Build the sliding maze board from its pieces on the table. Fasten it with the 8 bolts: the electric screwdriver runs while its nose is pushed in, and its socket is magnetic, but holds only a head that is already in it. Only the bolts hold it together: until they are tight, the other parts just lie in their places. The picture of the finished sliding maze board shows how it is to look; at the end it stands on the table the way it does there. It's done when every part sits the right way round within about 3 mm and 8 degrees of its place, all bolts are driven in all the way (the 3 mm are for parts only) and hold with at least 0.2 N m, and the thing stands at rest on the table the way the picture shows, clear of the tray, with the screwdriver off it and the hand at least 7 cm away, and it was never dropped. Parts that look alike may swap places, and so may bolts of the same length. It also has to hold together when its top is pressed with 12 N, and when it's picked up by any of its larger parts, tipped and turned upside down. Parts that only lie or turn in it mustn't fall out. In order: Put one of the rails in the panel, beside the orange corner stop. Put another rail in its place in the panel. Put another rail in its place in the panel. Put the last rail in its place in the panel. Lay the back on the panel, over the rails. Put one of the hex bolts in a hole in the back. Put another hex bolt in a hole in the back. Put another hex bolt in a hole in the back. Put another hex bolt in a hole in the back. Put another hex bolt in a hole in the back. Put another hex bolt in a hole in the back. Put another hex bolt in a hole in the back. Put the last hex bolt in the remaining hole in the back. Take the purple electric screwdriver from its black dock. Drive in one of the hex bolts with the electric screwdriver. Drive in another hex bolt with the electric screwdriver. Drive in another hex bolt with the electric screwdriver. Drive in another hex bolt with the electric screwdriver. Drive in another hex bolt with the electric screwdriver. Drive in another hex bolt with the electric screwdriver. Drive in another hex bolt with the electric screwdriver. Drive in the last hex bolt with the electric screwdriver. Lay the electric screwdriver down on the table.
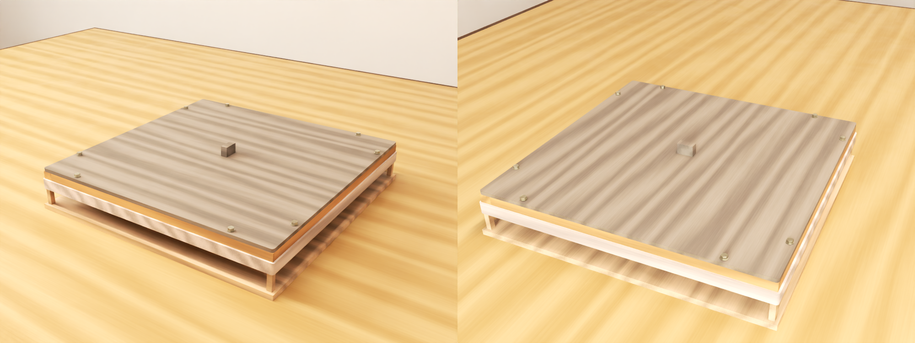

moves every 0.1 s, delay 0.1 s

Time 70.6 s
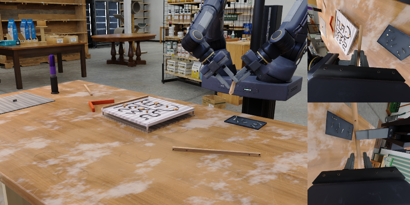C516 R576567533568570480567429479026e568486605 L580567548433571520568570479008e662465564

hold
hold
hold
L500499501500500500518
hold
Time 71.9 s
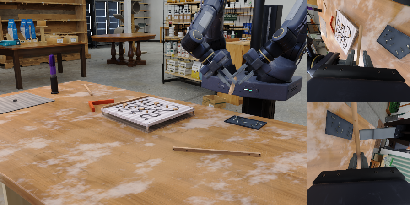C516 R576567533568570480567429479011e568486606 L583563547433571520568570479026e665463567

R497500504500499501500 L505479511496504501500
R490502511501497502500 L496487516492508501500
R483505520501494504500 L489495519489512501500
R478507529501491506500 L487499518488513501500
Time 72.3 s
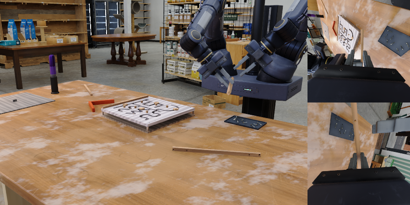C516 R572568538567573483570431482011e567486606 L583558553434572520564569464026e669461573

R474508534502488509500 L487500516488514501500
R471509537502486511500 L488502515488514501500
R471510537501484511500e501497503 L488502514488514502500
R472510534500484511500 L489502514488514502500
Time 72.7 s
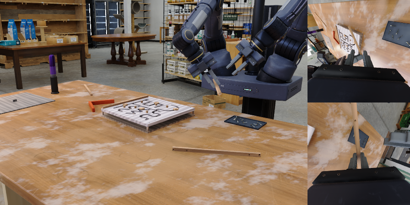C516 R560572553557582497582443497011e566483609 L577558560437575521552561440026e666461572

R474510531500485511500 L490502513488513501500
R475509530500485511500 L490502513488513501500
R475508529499485511500 L490502513489514501500
R476508528498485511500 L491502512489514501500
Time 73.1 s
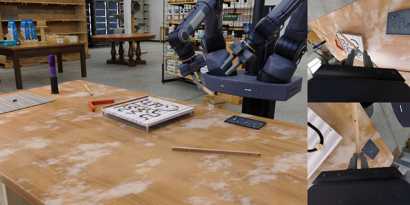C516 R549577566542590508589457517011e567480611 L572560565440577520536549421026e663461572

R476508529497485511500 L491502512489515502500
R476508528497485511500 L490502513489515502500
R475509528497485511500 L490501512489514501500
R475508528496485510500 L490501512489514501500
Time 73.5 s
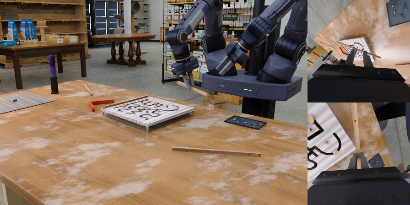C516 R537581578524596511588473539011e567476615 L568561570443579520516535408026e659462571

R474508529495485510500 L490502512490514501500
R472509530494485509500 L490502513490515502500
R471511530494485509500 L490502513490515502500
R472513529494486508500 L490502513490515501500
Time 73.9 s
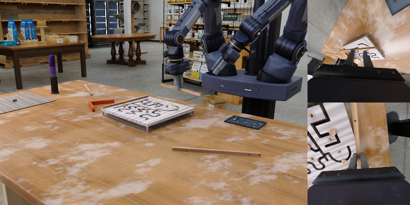C516 R525585590509599506579489560011e564472621 L563562575445581520494520402026e654462570

R474516527494488507500 L488502514490515501500e483499505
R481518520496492505500 L487502516490515501500
R488519514497495504500 L486502516491514502500
R495518507 L489502513493511502500
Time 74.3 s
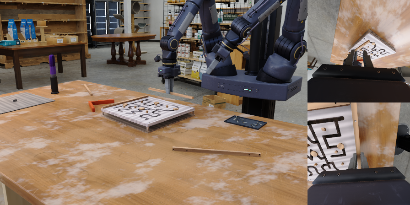C516 R516593599500600500570500571011e556472625 L557563581449583520471505404026e646462572

R499514503 L492501510495508501500
R500506501 L496500506497504500500
R500500501500500500500
R501499500
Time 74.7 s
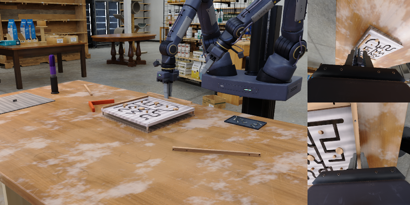C516 R516597600500600500570500571011e554474623 L555563584450584520464500407026e643462574

hold
L501499500
R501499501
hold
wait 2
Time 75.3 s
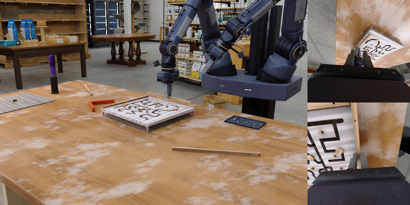C516 R516597600500600500570500571011e554474623 L555563584450584520464501407026e644462573

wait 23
R501502501
R501505502501499501500
R501506501
R500505499
R500503499
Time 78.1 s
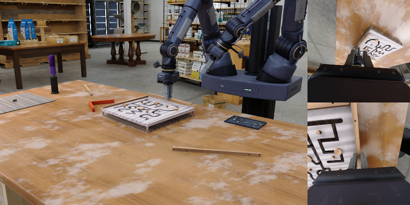C516 R516599600499600501569500572011e554475621 L555563584450584520464501407026e644462573

R501502499
R501502499
hold
R501501501
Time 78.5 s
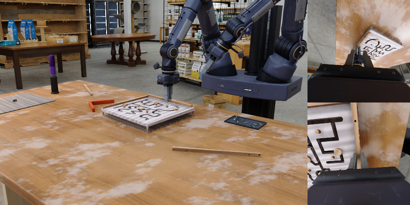C516 R516601599499600501569500572011e553476621 L555563584450584520464501407026e644462573

R501502501
hold
R500501501
hold
hold
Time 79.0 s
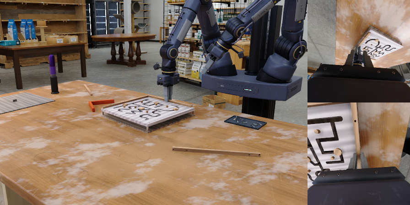C516 R516601599499600501569500572011e553476621 L555563584450584520464501407026e644462573

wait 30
R500500500
hold
R500501500
hold
R500500501500500500500
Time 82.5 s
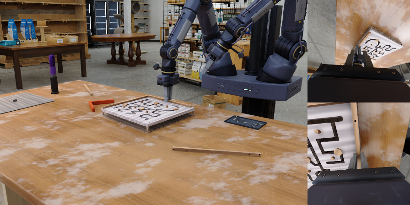C516 R516601599499600501570500572011e553477620 L555563584450584520464501407026e644462573

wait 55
R500500501500500500515
R500500501500500500510
hold
hold
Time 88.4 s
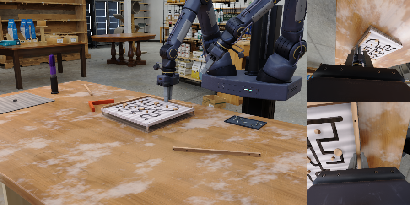C516 R515601599499600501570500572022e553477620 L555563584450584520464501407026e644462573

hold
hold
R502496500 L501500497500499500500
R502488500 L500503487500497499500
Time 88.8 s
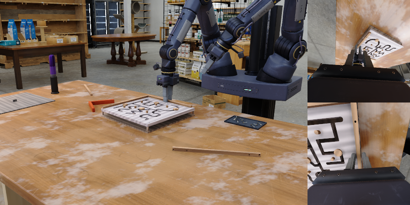C516 R515601599499600501570500572021e553476620 L555563583450584520465501406026e644462573

R501480503500499500500 L500507476501493497500
R502473509500496500500 L501510467501489495500
R502469515500493500500 L501512460501486494500
R503469520500490500500 L501511458501483494500
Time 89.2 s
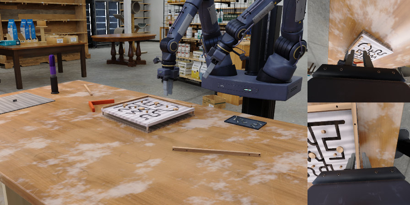C516 R516590603499600501566500575021e557469628 L555568570453587514479504402026e640464571

R503472522500488500500 L501511458501482494500
R503477521500489499500 L501510461501482495500
R503481518500492499500 L501510462500482495500
R503487513500495500500 L501508463500482495500
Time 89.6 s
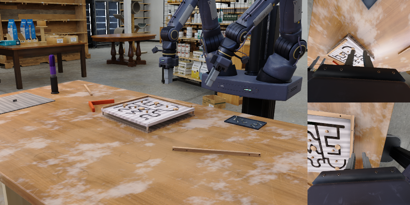C516 R517580611500600500553500585021e559462642 L555573551458591503507506400026e634466571

R503492509500497500500 L502508464500482496500
L503509464499481497500
R501498501501499500500 L502508466499481497500
Re503501495 L502508466499481497500
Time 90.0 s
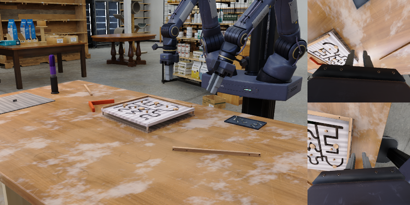C516 R518578613500600500550500586021e560460645 L556576535464593492535505407026e626469572

L502508466498482498500
L501509464498481499500
L500509464498481500500
L502509462498481500500
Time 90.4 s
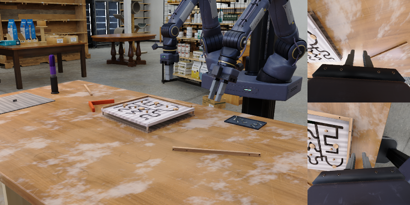C516 R518578613500600501550500587021e561460644 L556581520470593480560502420026e617474572

L503509461497482500500
L502509458497482501500
L502509457497482501500
L502509459497484502500
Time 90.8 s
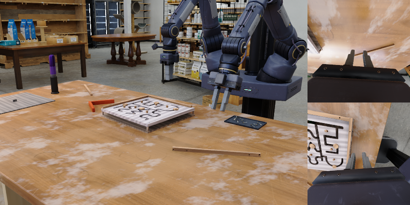C516 R518578613500600501550500587021e561460644 L557585501477592470580500440026e609483569

L501508465497487502500
L501507471497490501500
L500505481498494501500
L501502491499497501500
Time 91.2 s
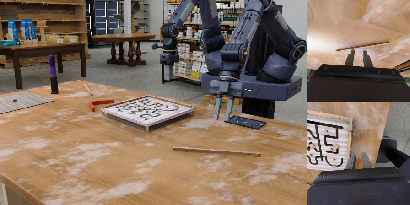C516 R518578613500600501550500587021e561460644 L557589488480591463588500453026e604491565

L501499498
hold
hold
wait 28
L505501497501505499500
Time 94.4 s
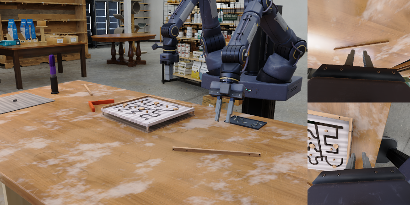C516 R518578613500600501550500587021e561460644 L557589488480591463589500454026e604491565

L509504493502511497500
L511505490502515497500e513505480
L511506490502517497500
L510505491502517497500
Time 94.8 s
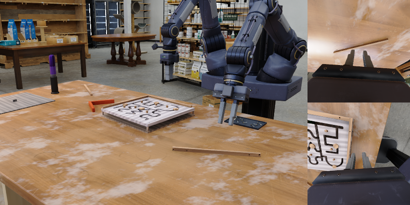C516 R518578613500600501550500587021e561460644 L560591484478592469579498439026e610493557

L509505492502517497500
L508504494502517498500
L508504494502517498500
L509504494501518498500
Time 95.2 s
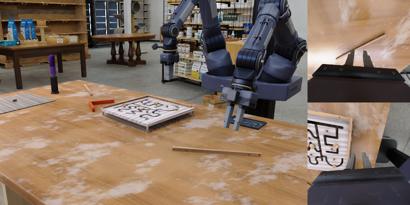C516 R518578613500600501550500587021e561460644 L564593481475594478561497420026e616496548

L508505494501518499500
L507505494501517499500
L507505494501516499500
L507505494501517500500
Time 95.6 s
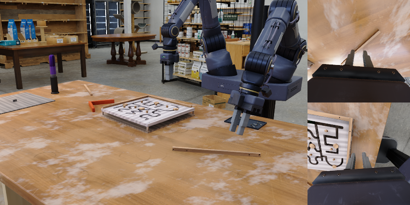C516 R518578613500600501550500587021e561460644 L567595478472595487537498407026e622501541

L507505494501517501500
L508507494501518501500
L508508494501518501500
L508508494501517502500
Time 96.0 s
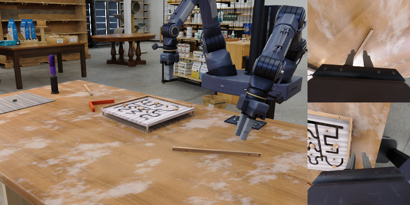C516 R518578613500600501550500587021e561460644 L570599475469595496511500401026e627509535

L507510494500516502500
L507513495500514502500
L506516496500511502500
L505516497500507501500
